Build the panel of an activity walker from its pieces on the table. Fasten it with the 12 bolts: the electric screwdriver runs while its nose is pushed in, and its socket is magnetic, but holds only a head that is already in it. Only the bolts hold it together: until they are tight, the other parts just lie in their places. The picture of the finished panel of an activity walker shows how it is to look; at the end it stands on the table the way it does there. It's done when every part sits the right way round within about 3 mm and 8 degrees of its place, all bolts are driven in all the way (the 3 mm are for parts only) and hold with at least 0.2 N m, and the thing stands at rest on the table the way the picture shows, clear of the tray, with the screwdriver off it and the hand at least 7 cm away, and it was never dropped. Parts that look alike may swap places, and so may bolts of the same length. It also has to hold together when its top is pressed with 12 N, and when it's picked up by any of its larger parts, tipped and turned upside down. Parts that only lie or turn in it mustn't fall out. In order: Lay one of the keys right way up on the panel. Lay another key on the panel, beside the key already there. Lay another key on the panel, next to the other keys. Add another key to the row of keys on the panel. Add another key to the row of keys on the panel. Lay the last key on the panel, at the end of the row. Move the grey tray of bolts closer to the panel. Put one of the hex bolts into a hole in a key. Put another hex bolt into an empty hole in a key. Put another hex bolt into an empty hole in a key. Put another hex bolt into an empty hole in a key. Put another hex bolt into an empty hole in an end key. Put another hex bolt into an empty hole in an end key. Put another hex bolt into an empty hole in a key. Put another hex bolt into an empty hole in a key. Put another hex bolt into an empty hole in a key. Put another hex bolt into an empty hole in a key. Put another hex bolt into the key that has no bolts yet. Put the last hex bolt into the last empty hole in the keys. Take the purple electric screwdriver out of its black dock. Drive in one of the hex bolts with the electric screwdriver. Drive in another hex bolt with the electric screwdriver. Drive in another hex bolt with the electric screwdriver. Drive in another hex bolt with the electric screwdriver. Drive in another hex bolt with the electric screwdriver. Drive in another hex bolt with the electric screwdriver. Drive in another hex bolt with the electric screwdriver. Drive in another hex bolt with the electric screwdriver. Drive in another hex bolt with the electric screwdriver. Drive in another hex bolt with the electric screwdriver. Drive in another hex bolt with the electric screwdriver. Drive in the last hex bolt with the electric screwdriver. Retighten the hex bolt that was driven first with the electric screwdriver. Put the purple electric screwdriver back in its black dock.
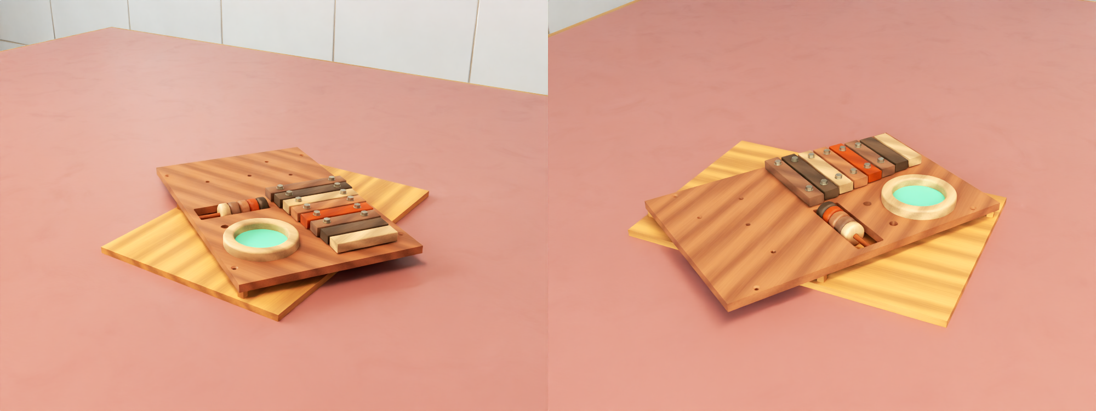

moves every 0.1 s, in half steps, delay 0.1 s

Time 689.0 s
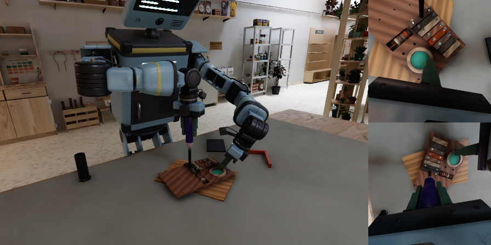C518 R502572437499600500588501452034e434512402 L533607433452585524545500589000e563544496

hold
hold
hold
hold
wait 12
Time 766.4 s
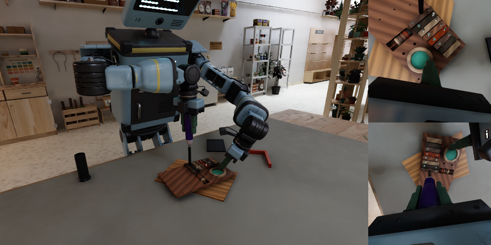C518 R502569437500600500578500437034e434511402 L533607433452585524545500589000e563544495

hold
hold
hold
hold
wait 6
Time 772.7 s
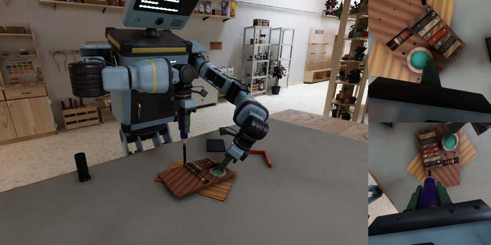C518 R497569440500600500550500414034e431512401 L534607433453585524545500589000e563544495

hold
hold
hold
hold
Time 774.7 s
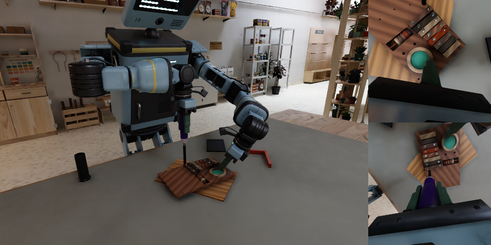C518 R497569440500600500550500414034e431512401 L534607433453585524545500589000e563544495

hold
hold
hold
hold
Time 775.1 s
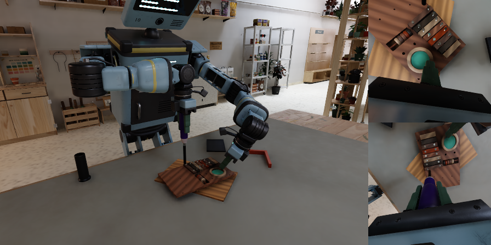C518 R497569440500600500550500414034e431512401 L534607433453585524545500589000e563544495

hold
hold
hold
hold
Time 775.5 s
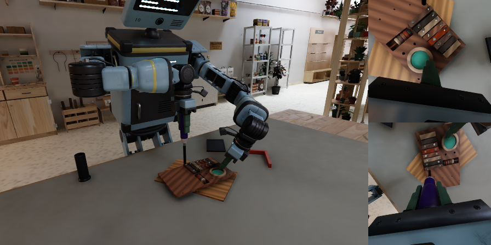C518 R497569440500600500550500414034e431512401 L534607433453585524545500589000e563544495

hold
hold
hold
hold
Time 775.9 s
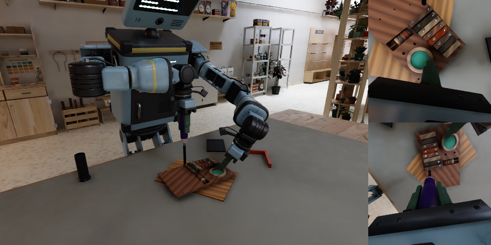C518 R497569440500600500550500414034e431512401 L534607433453585524545500589000e563544495

hold
hold
hold
hold
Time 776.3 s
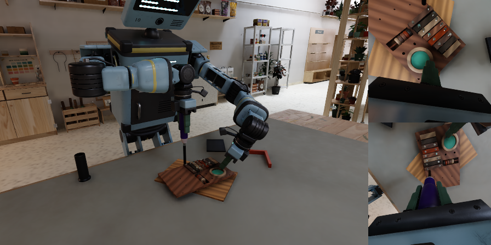C518 R497569440500600500550500414034e431512401 L534607433453585524545500589000e563544495

hold
R500500500
R497500502
R495500507
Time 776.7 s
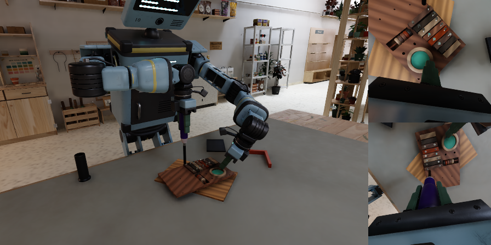C518 R497569440500600500550500414034e431512401 L534607433453585524545500589000e563544495

R493500508
R495500507
R497498502
R500498500
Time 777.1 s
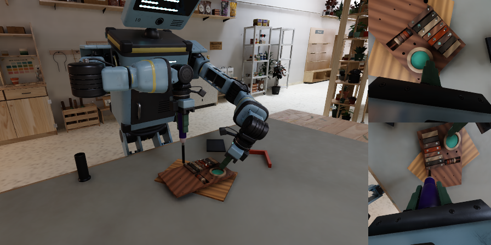C518 R496569442500600500550500414034e430512401 L534607433453585524545500589000e563544495

hold
hold
hold
hold
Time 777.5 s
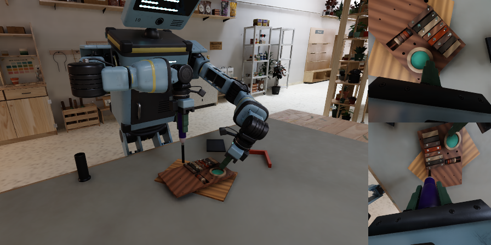C518 R496569442500600500550500414034e431512401 L534607433453585524545500589000e563544495

hold
hold
hold
hold
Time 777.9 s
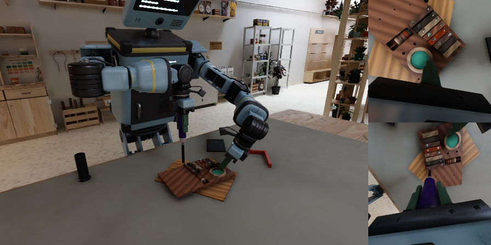C518 R496569442500600500550500414034e431512401 L534607433453585524545500589000e563544495

hold
hold
hold
hold
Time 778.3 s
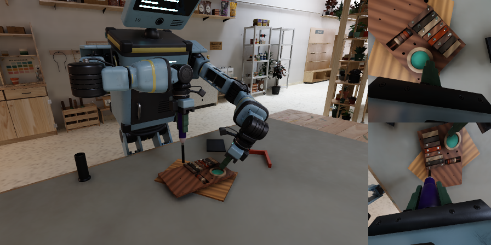C518 R496569442500600500550500414034e431512401 L534607433453585524545500589000e563544495

hold
hold
hold
hold
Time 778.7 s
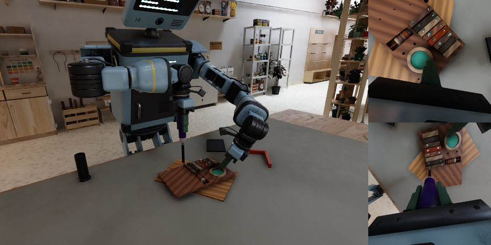C518 R496569442500600500550500414034e431512401 L534607433453585524545500589000e563544495

hold
hold
hold
hold
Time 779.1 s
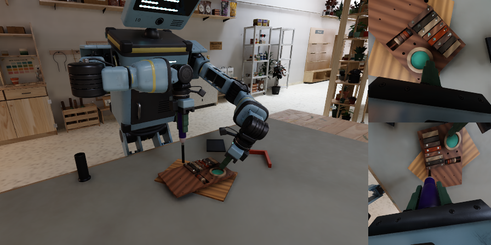C518 R496569442500600500550500414034e431512401 L534607433453585524545500589000e563544495

hold
hold
hold
hold
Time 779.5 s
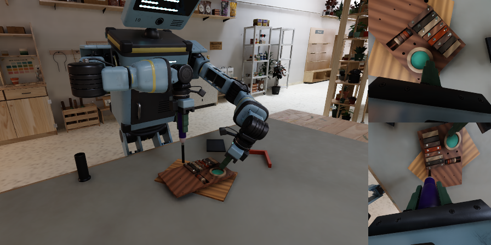C518 R496569442500600500550500414034e431512401 L534607433453585524545500589000e563544495

hold
hold
hold
hold
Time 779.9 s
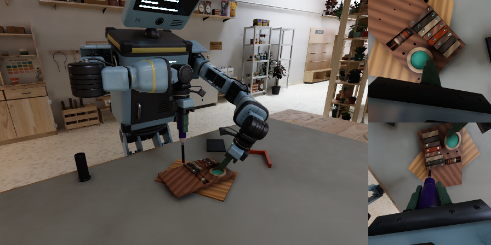C518 R496569442500600500550500414034e431512401 L534607433453585524545500589000e563544495

hold
hold
hold
hold
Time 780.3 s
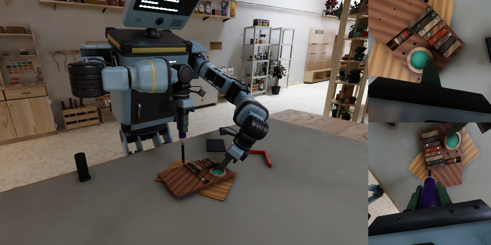C518 R496569442500600500550500414034e431512401 L534607433453585524545500589000e563544495

hold
hold
hold
hold
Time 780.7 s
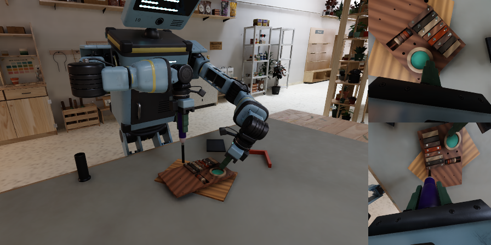C518 R496569442500600500550500414034e431512401 L534607433453585524545500589000e563544495

hold
hold
hold
hold
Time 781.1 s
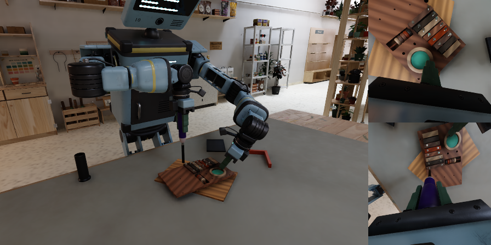C518 R496569442500600500550500414034e431512401 L534607433453585524545500589000e563544495

hold
hold
hold
hold
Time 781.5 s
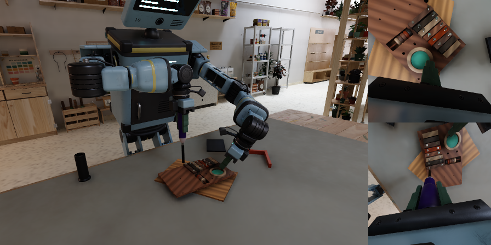C518 R496569442500600500550500414034e431512401 L534607433453585524545500589000e563544495

hold
hold
hold
hold
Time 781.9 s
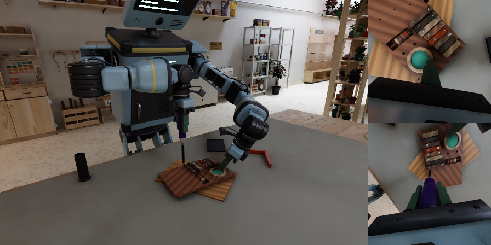C518 R496569442500600500550500414034e431512401 L534607433453585524545500589000e563544495

hold
R503500500
R506500501
R510502503
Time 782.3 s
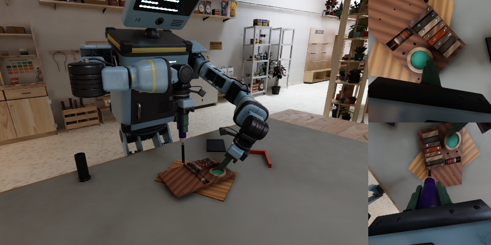C518 R496569442500600500550500414034e431512401 L534607433453585524545500589000e563544495

R512504503
R512504503
R507504502
R502504499
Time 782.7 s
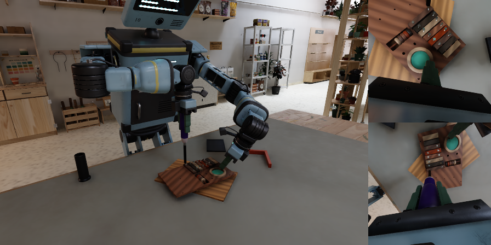C518 R498570443500600500550500414034e433513402 L534607433453585524545500589000e563544495

hold
R502502499
R502502499
R502502499
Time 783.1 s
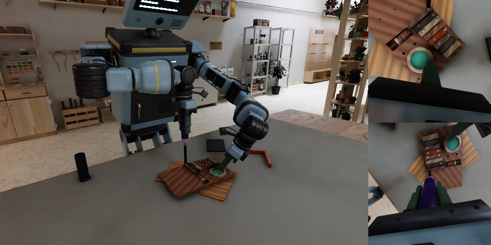C518 R498571442500600500550500414034e433513402 L534607433453585524545500589000e563544495

hold
hold
hold
hold
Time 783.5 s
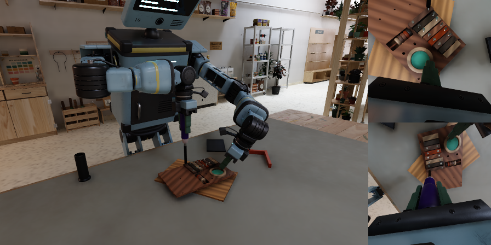C518 R498571442500600500550500414034e433513402 L534607433453585524545500589000e563544495

hold
hold
hold
hold
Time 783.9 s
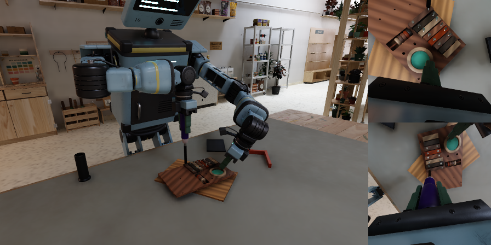C518 R498571443500600500550500414034e433513402 L534607433453585524545500589000e563544495

hold
hold
hold
hold
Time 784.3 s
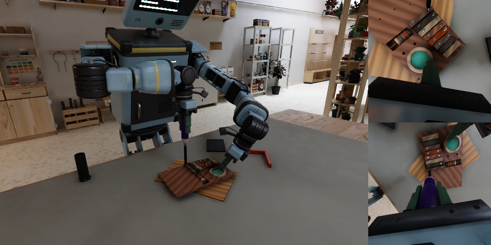C518 R498571443500600500550500414034e433513402 L534607433453585524545500589000e563544495

hold
hold
hold
hold
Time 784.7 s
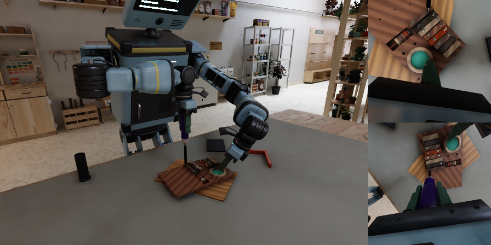C518 R498571443500600500550500414034e433513402 L534607433453585524545500589000e563544495

hold
hold
hold
hold
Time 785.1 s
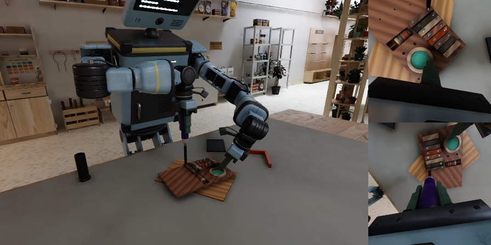C518 R498571443500600500550500414034e433513402 L534607433453585524545500589000e563544495

hold
hold
hold
hold
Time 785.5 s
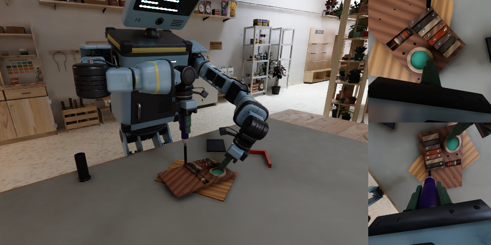C518 R498571443500600500550500414034e433513402 L534607433453585524545500589000e563544495

hold
hold
hold
hold
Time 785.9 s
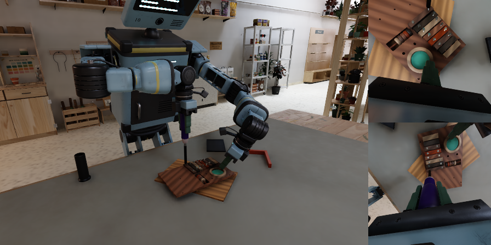C518 R498571443500600500550500414034e433513402 L534607433453585524545500589000e563544495

hold
hold
hold
R502500499
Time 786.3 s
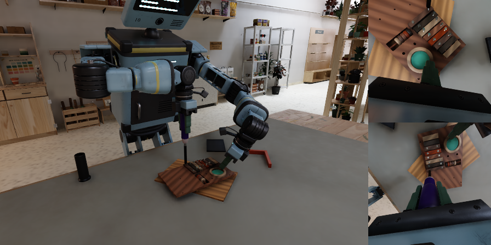C518 R498571443500600500550500414034e433513402 L534607433453585524545500589000e563544495

R502498499
R502496499
hold
hold
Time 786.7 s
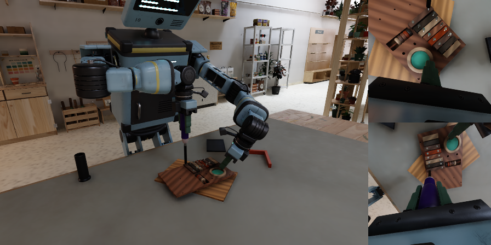C518 R498570443500600500550500414034e433513402 L534607433453585524545500589000e563544496

R502502499
hold
R502502499
hold
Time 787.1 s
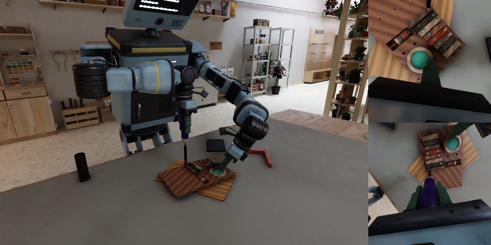C518 R498571442500600500550500414034e433513402 L534607433453585524545500589000e563544495

hold
hold
hold
hold
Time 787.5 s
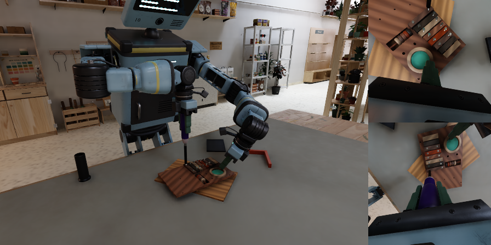C518 R498571442500600500550500414034e433513402 L534607433453585524545500589000e563544496

hold
hold
hold
hold
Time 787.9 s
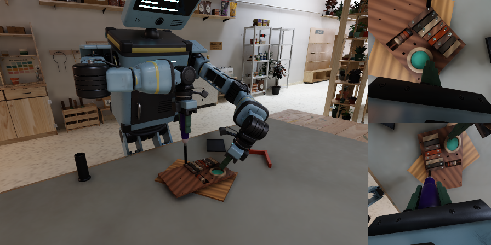C518 R498571443500600500550500414034e433513402 L534607433453585524545500589000e563544495

hold
hold
hold
hold
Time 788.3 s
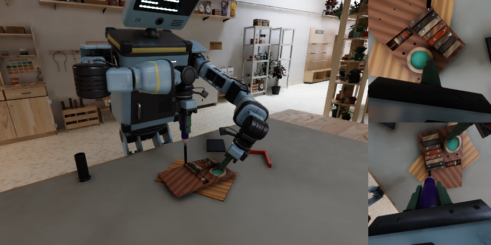C518 R498571443500600500550500414034e433513402 L534607433453585524545500589000e563544495

hold
hold
hold
hold
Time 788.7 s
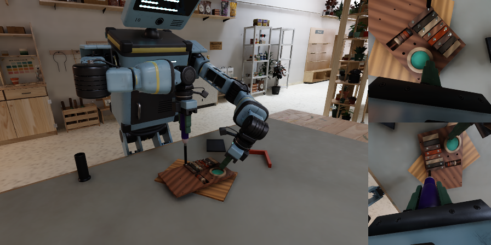C518 R498571443500600500550500414034e433513402 L534607433453585524545500589000e563544495

hold
hold
hold
hold
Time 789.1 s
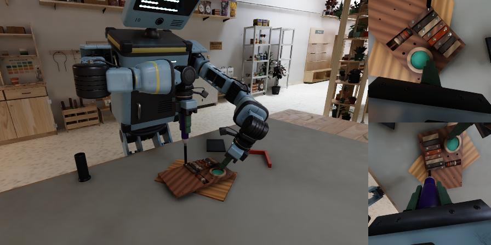C518 R498571443500600500550500414034e433513402 L534607433453585524545500589000e563544495

hold
hold
hold
hold
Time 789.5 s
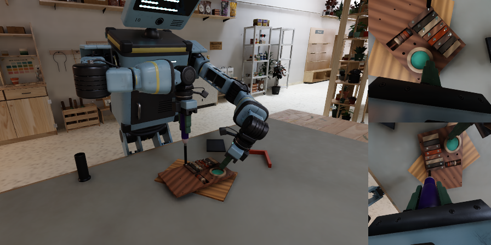C518 R498571443500600500550500414034e433513402 L534607433453585524545500589000e563544495

hold
hold
hold
hold
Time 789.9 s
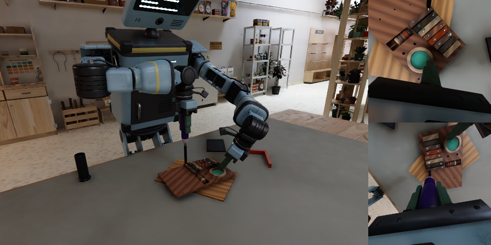C518 R498571443500600500550500414034e433513402 L534607433453585524545500589000e563544495

hold
hold
hold
hold
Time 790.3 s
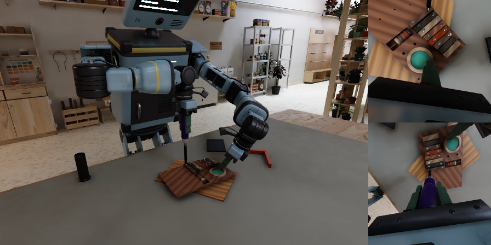C518 R498571443500600500550500414034e433513402 L534607433453585524545500589000e563544495

R502502499500488500500
R502502499500478500500
R502502499500494500500
R502500499500518500500
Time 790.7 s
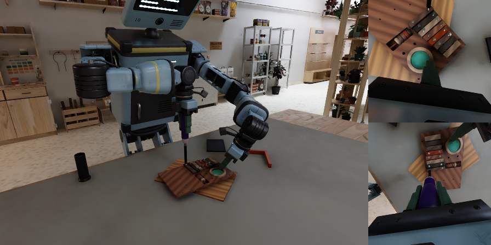C518 R498571443500600500558500418034e433513402 L534607433453585524545500589000e563544496

R500500500500530500500e499496498
R500500500500530500500
R502500499500520500500
hold
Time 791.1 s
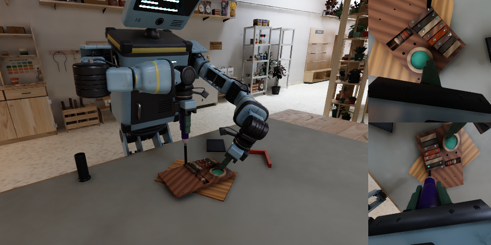C518 R498571443500600500542500409034e433513402 L534607433453585524545500589000e563544495

hold
hold
hold
hold
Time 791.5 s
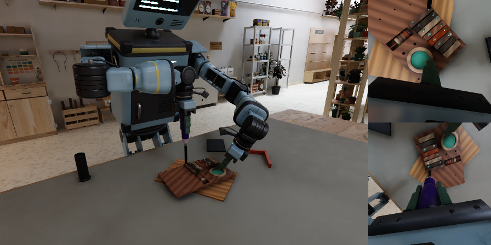C518 R499571443500600500539500408034e433513402 L534607433453585524545500589000e563544496

hold
hold
hold
hold
